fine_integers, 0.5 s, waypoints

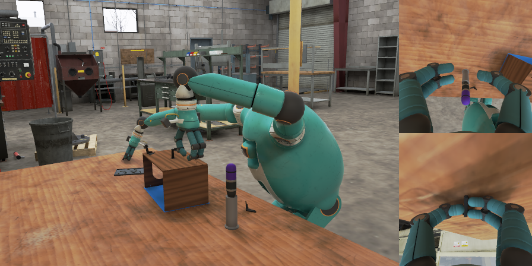R 684 -605 765, 46 -4 -89, 10 99 0, 5, tips 0 -11 126, 12 12 128, -12 10 128. L 490 420 1031, 0 -1 -100, 34 -94 0, 37, tips 0 28 130, 12 -27 131, -12 -27 131. Base. Camera 658 1444 1319, -19 -96 -20, -98 20 -3
68434,-60475,76521,1379,26628,-277,466,0,-1051,12590,1152,1203,12833,-1151,1046,12816,49032,41955,103105,30892,5434,-35,3741,0,2786,12981,1151,-2679,13076,-1152,-2651,13086,0,0,0

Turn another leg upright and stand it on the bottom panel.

68294,-60541,77549,1378,26622,-288,0,0,-568,12529,1152,644,12761,-1152,546,12738,49027,41961,103112,30891,5432,-31,3749,0,2832,13009,1152,-2706,13086,-1152,-2664,13096,-2,1,0
